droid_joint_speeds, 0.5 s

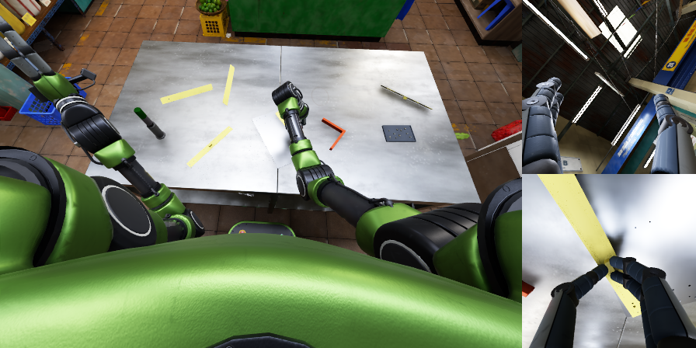R joints -17 28 72 -41 -102 -92, 625 -124 809, 0 -1 -100, -20 98 -1, 2, tips 0 -10 145, 12 9 147, -12 8 146. L joints 40 2 137 -10 -28 -2, 449 530 1335, 43 28 86, 53 70 -49, 126, tips 0 75 145, 12 -74 147, -12 -74 147. Torso joints 580. Base. Camera 89 5 1559, 36 2 -93, 6 -100 0

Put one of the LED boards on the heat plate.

[0.00, 0.09, -0.21, 0.02, -0.01, 0.20, 1.00, 0.000, 0.000, 0.000, 0.000, 0.000, 0.000, 0.000, 0.000, 0.000, 0.00, 0.00, 0.00, 0.00, 0.00, 0.00, 0.00, 0.000, 0.000, 0.000, 0.000, 0.000, 0.000, 0.000, 0.000, 0.000, 0.000, 0.000, 0.000, 0.000]
